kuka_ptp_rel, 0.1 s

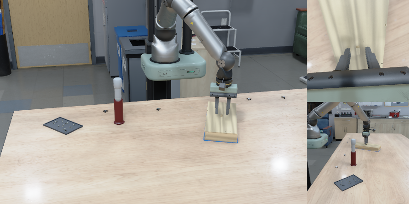R joints 11 51 35 97 -39 45 64, 571 134 65, 0 0 -100, -36 -93 0, 34. Torso joints 516. Base. Camera 2038 -454 771, -90 18 -39, 19 98 0

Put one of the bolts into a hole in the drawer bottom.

PTP_REL {A1 0.39, A2 -1.68, A3 0.81, A4 -0.42, A5 1.87, A6 2.02, A7 -0.25}
GRIP(37.0)
